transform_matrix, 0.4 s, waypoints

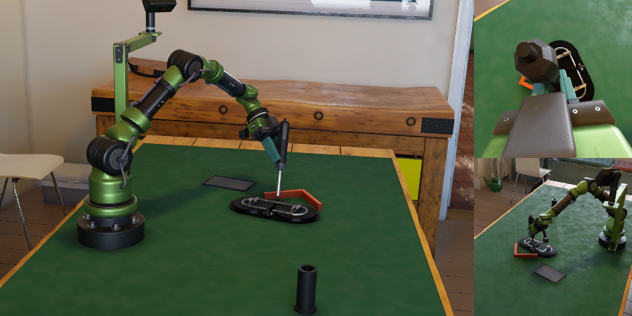R 402 335 899, 50 -46 -73, -53 -83 16, 28. Camera 495 -1532 1449, -11 95 -29, 99 12 3
matrix: 0.681 -0.530 0.505 0.402 -0.304 -0.832 -0.464 0.335 0.666 0.163 -0.728 0.899; gripper: 0.028

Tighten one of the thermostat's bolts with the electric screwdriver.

matrix: 0.647 -0.534 0.544 0.396 -0.407 -0.846 -0.346 0.317 0.645 0.003 -0.765 0.893; gripper: 0.000
